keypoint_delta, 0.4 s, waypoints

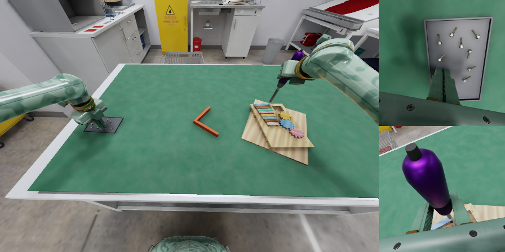R 403 270 502, 20 63 75, 97 -1 -25, 31. L -396 440 368, -3 100 2, 34 0 94, 2. Base. Head 0 50. Camera 455, 0 76 65, 100 0 0

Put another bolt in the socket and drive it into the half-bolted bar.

R499501499529499492471500507 L500502500498499495501499504 B500500500
